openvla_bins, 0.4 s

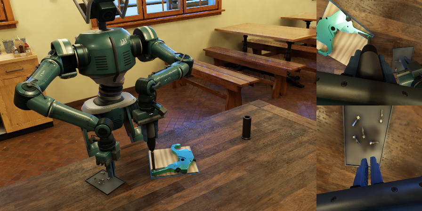R -188 274 1145, 7 92 40, 37 -39 84, 7. L -30 122 1115, 8 92 40, -87 26 -43, 36. Base. Camera 740, -7 -92 -39

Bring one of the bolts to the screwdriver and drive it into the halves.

128 128 128 128 128 128 20 128 128 128 128 128 128 1 128 128 128
